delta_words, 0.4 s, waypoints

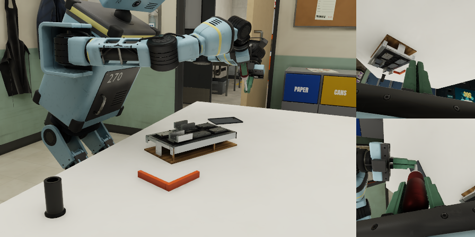R 267 135 1331, 26 75 61, 3 63 -78, 33. L 308 237 1428, -25 78 -57, 92 0 -39, 2. Base. Camera 422, 0 25 97, 100 -2 0

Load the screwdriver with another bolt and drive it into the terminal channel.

R right 0 tipaway 0 close 33 L left 2 up 1 near 1 tipaway 0 close 2 B500500500
